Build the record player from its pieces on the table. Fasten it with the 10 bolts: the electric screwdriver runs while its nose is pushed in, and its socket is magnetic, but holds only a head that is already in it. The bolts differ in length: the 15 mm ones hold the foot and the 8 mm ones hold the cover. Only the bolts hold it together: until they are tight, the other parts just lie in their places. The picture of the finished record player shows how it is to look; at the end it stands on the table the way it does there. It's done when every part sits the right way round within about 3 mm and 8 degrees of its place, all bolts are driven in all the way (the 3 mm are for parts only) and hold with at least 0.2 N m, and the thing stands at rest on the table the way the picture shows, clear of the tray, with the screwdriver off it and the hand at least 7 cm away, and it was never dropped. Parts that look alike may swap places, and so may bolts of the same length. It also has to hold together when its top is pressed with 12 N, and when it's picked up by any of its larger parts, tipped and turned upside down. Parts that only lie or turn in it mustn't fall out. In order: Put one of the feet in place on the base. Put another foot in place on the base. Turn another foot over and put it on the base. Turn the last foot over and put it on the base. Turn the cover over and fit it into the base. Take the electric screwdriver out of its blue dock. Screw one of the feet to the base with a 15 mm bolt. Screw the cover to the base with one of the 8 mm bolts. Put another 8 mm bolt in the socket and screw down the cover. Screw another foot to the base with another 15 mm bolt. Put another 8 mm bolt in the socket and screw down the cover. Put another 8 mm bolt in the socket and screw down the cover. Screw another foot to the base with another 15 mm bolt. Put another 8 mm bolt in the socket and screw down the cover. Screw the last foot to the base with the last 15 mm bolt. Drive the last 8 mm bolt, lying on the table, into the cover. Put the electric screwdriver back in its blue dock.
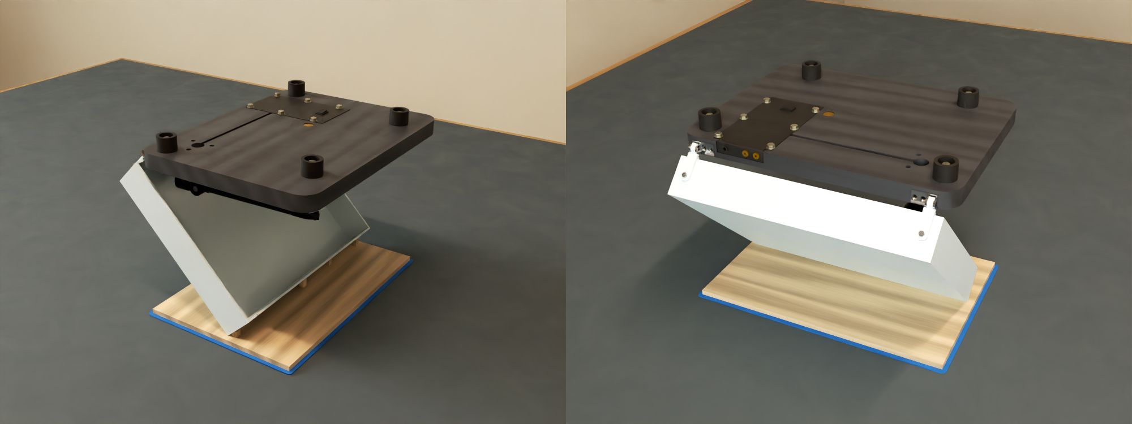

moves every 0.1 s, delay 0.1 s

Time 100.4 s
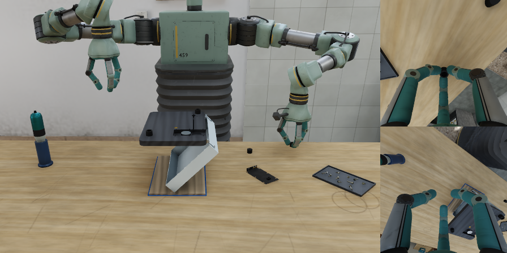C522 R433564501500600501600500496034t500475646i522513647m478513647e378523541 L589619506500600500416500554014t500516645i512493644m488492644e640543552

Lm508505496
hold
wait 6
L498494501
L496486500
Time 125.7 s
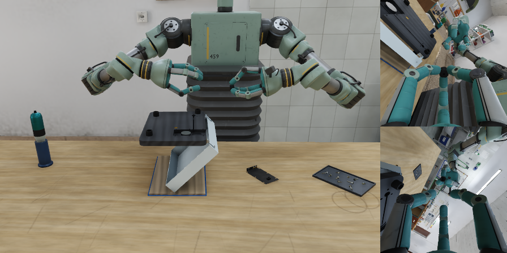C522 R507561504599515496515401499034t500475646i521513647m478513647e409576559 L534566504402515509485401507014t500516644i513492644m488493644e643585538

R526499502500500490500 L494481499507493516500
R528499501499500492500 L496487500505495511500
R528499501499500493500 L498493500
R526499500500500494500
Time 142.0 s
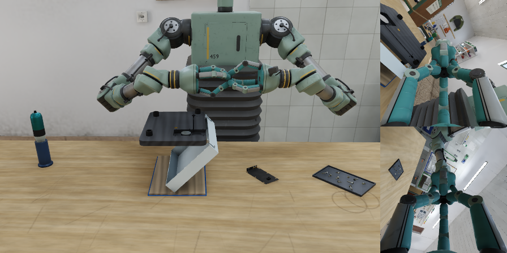C522 R528560504600499497499400499019t500482644i513508644m484510645e423589551 L532561504400500503500400500014t500516644i513493643m488493644e640591542

R503498501t500497502i502501502
Rt500501501i498498500m504497499
Rt500504499i494496498m508495497
Rt500508497i490494495m511494495
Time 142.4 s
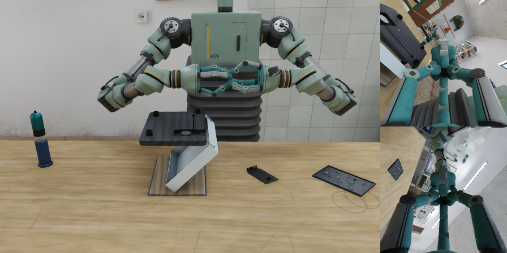C522 R529560504600499496499400499017t500482645i513507644m485508645e424589551 L532561504400500503500400500014t500516644i513493643m488493644e640591542

Rt500504498i494497497m507496497
Rt500505498i492496496m509495496
hold
hold
Rm509495495
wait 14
Lm507504496
hold
hold
hold
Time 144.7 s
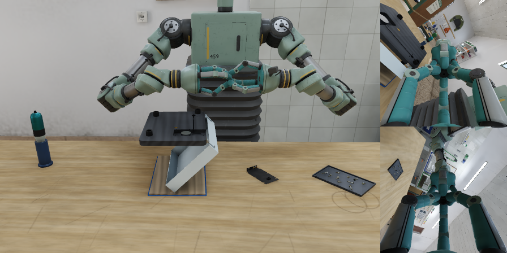C522 R529560504600499497499400499014t500484644i512506644m487508644e424589551 L532561504400500503500400500014t500516644i513493644m488493644e640591542

hold
hold
Li493504496
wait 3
Li494505496
hold
Ri492497496
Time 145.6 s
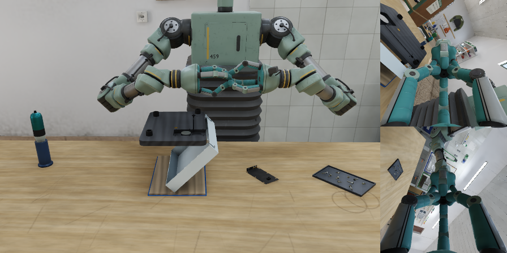C522 R529560504600499497499400499014t500484644i512506644m487508644e424589551 L532561504400500503500400500014t500516644i513492643m488493644e640591542

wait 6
Li494505497
hold
hold
Rt500504498m510495495 Lm508503496
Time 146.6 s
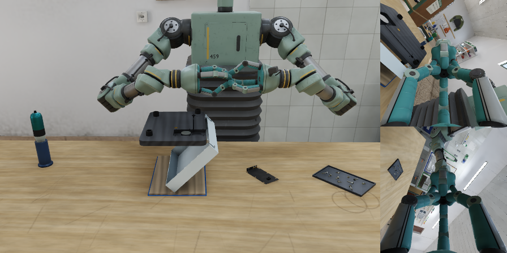C522 R529560504600499497499400499014t500484644i511507644m487508644e424589551 L532561504400500503500400500014t500516644i513492644m488493644e640591542

Ri493496496
Lt500495498m507503497
Lt500498499i497502499m503502499
Lt500501500i500499500m499500500
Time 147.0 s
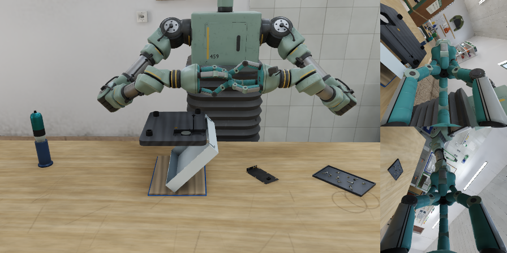C522 R529560504600499497499400499014t500484644i512506644m487508644e424589551 L532561504400500503500400500014t500516644i513492644m488492644e640591542

Lt500502500i501499500m498500500
Lt500503500i503499500m497499500
Ri492497496m509495495 L501499501t500503500i503499500m498499500
L503499501
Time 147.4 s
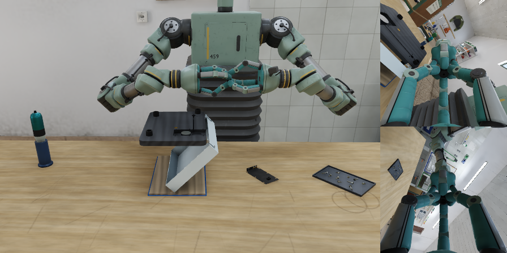C522 R529560504600499497499400499014t500484644i512506644m487508644e424589551 L532561504400500503500400500019t500518645i515491644m485491644e640591542

R495499500 L507499501
R486499499 L510499501t500502500i502499500m498499500
R481500494500500504500 L516499501t500503501i503498501m496498501
R480501489500500510500 L521499500t500504502i504498502m495497502
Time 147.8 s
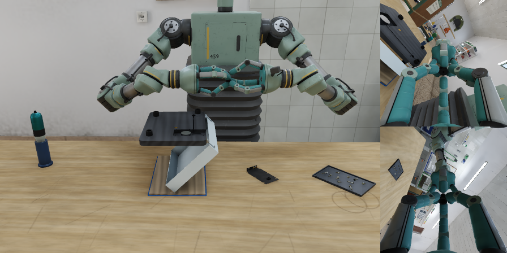C522 R526560503600499496499400499014t500484644i512506644m487508644e422588552 L535561503400500503500400500024t500521645i517490644m484491644e642590543

R484502483500500516500 L526502498499501499500
R487503478501500520500 L529506494498501498500t500504501i504498501m496498501
R490503474501500522500 L526511491496502494500m497498501
R492503472501500523500m508495495 L520513488492504488500
